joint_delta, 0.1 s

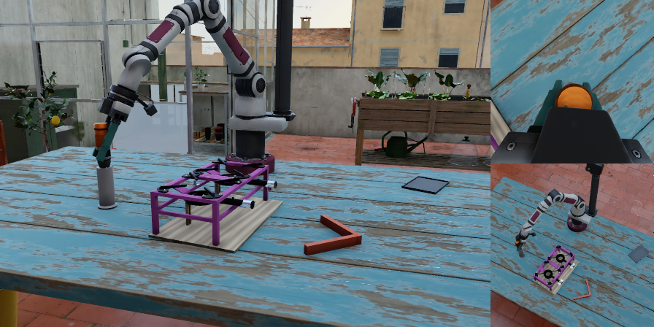R joints 25 37 92 -27 33 26, 471 -265 139, 30 -31 -90, -71 -71 1, 34. Camera 1343 339 364, -94 -25 -24, -26 97 1

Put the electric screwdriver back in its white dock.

R500503500500497503530
